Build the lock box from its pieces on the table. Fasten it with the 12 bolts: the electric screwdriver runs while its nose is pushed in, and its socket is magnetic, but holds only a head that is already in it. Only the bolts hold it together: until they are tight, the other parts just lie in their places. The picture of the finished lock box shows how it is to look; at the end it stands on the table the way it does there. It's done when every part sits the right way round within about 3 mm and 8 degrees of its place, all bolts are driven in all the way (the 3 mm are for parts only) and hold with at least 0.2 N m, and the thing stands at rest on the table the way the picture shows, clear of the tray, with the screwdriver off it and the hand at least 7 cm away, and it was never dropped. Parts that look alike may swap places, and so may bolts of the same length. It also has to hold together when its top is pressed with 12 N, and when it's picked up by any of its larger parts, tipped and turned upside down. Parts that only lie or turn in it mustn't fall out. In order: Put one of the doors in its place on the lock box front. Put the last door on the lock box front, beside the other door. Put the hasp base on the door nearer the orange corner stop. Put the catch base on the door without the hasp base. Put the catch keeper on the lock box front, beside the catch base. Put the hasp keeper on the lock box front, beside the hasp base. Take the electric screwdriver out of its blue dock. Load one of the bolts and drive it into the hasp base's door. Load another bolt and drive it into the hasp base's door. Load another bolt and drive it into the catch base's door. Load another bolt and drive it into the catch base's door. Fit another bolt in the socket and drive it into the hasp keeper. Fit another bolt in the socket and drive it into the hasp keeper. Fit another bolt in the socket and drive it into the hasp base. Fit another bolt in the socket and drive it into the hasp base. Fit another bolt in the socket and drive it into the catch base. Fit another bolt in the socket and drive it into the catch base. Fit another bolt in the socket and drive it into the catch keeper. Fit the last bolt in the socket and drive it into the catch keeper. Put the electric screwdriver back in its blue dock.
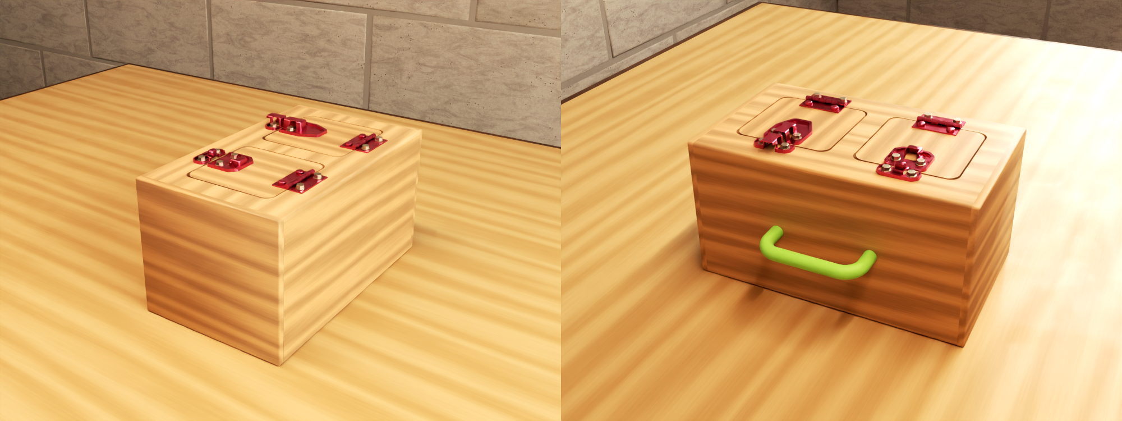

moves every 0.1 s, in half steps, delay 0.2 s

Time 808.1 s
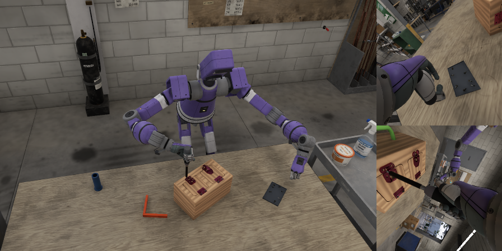C540 R514767489551533420583506555000t565596578i521530572m506527561r489524558e430764570 L658815514500600500543500591007t517469606i518437608m506457574r490460566e646776603

hold
hold
hold
hold
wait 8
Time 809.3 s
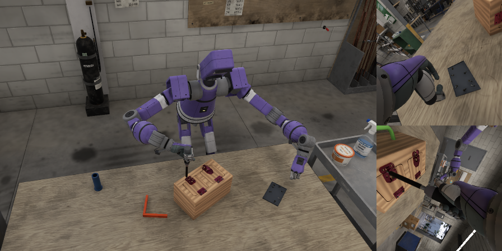C540 R514767489551533420583506555000t565596578i521530572m506527561r489524558e429764570 L658815514500600500543500591007t517469606i518437608m506457574r490460566e646776603

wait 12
R500502500
R499506498
R499508498
R499508498
